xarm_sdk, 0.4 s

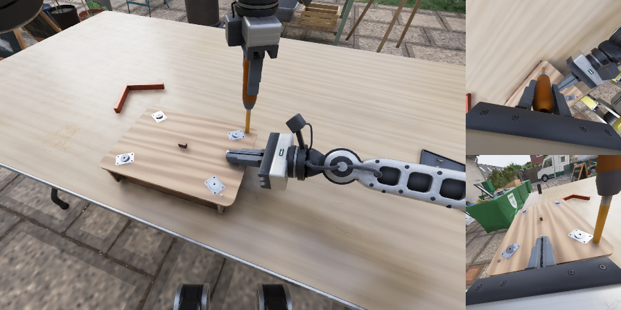R 393 0 76, 30 92 -25, 95 -32 0, 2. L 476 -35 203, 0 0 -100, -98 -17 0, 30. Base. Head 0 52. Camera 115 0 435, 62 0 -79, 0 -100 0
right.set_servo_cartesian([393.1, -0.1, 75.8, -179.6, -75.4, 71.2])
right.set_gripper_position(14)
left.set_servo_cartesian([476.0, -34.5, 202.5, -179.9, -0.1, -80.0])
left.set_gripper_position(235)
base.move(0.0, 0.0, 0.0)
head.move(0.0, 52.0)

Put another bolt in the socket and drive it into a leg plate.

right.set_servo_cartesian([393.1, -1.1, 82.7, -180.5, -76.0, 72.2])
right.set_gripper_position(3)
left.set_servo_cartesian([476.1, -34.6, 222.2, -179.9, -0.1, -80.1])
left.set_gripper_position(3)
head.move(-0.1, 52.0)
